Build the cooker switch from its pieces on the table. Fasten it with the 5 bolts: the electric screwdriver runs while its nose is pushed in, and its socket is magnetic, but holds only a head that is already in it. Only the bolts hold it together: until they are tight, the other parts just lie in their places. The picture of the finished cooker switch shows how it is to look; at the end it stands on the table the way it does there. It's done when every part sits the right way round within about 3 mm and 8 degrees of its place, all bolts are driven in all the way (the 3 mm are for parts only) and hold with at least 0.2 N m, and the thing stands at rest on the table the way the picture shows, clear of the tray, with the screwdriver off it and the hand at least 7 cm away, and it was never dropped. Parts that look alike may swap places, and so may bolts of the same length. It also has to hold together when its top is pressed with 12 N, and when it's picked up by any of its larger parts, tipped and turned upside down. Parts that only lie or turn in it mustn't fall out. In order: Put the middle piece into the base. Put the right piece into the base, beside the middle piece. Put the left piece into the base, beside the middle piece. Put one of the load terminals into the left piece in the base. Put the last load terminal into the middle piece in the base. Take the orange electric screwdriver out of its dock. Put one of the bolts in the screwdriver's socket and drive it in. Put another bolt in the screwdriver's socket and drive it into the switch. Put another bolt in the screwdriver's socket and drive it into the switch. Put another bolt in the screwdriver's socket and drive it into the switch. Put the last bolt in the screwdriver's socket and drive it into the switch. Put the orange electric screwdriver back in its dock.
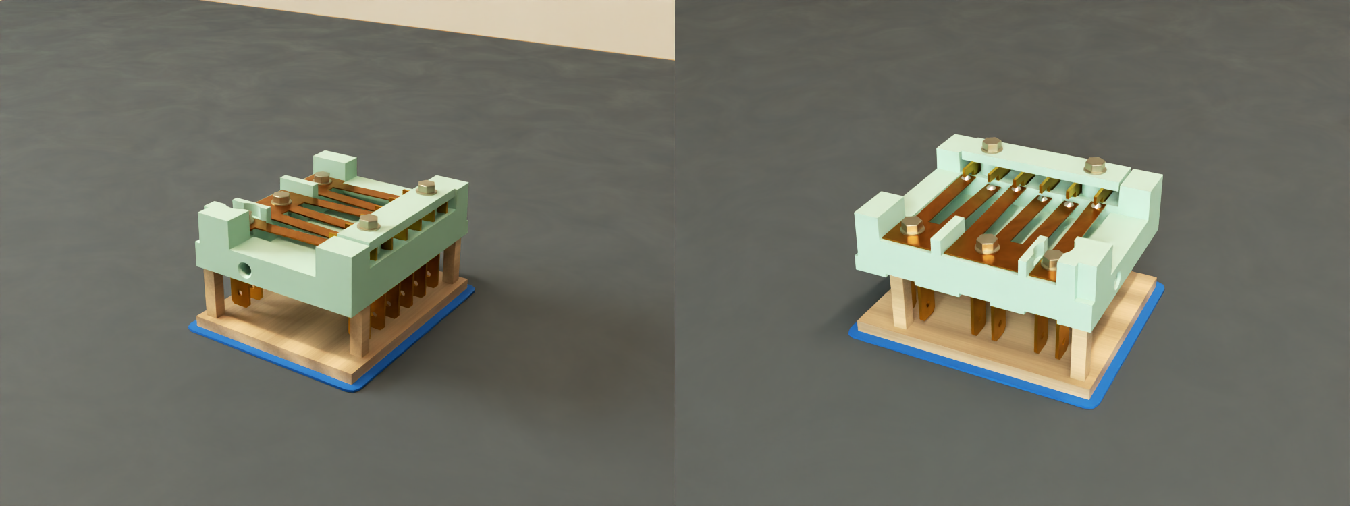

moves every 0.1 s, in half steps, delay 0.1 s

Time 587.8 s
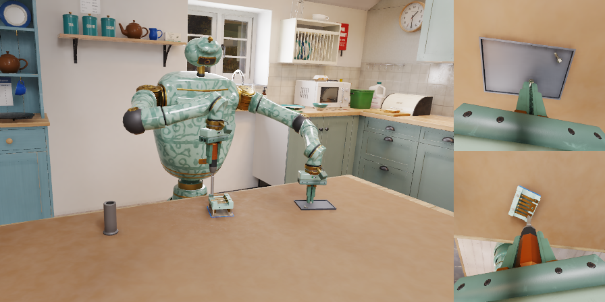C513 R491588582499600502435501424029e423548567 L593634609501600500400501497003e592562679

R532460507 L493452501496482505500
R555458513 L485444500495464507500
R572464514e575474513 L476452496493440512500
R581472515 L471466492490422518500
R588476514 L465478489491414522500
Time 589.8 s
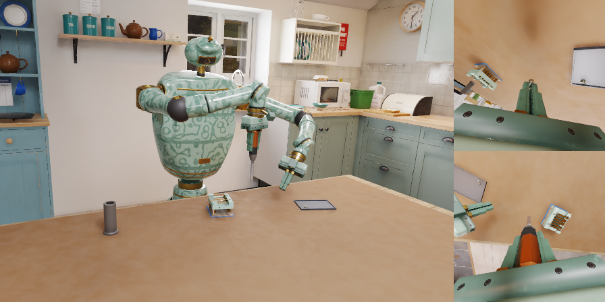C513 R528576588499600502435501424029e460538578 L560618599455574450590537475003e597559696

L465494491526436561500
L465494491527438564500
L465494491528442566500
L464494493528444566500
L464496493530448567500
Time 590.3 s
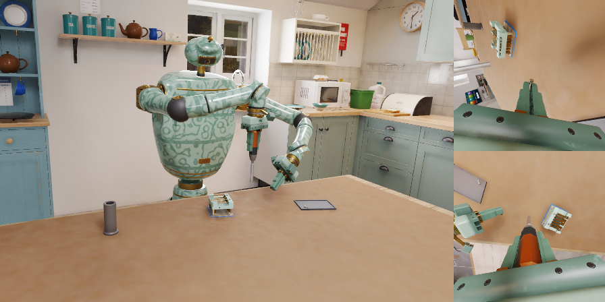C513 R528576588499600502435501424029e460538578 L550618597446559440549580535003e596562697

L464496493533452571500
L466496494535454571500
L466494494536456572500e494516499
L465492496536460574500
L465494496536464574500
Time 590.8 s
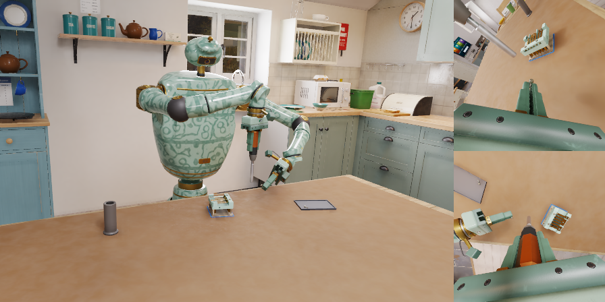C513 R528576588499600502435501424029e460538578 L541617596439542432472569567003e594567697

L466494492538468575500e479548508
L465496489539470577500e469560511
L462498488535476571500e465562507
L461498483530482561500e463556499
L467500481520488539500
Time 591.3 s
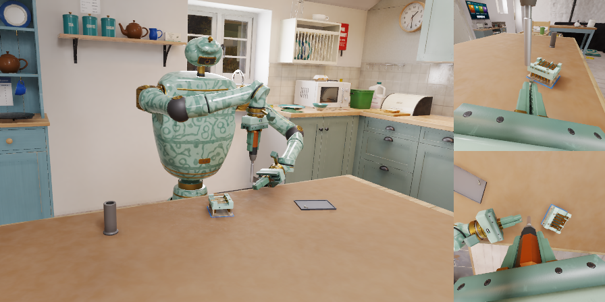C513 R528576588499600502435501424029e460538578 L530616592435522428426504568003e586582698

L477502482510494517500e480524487
L488502488
hold
hold
hold
hold
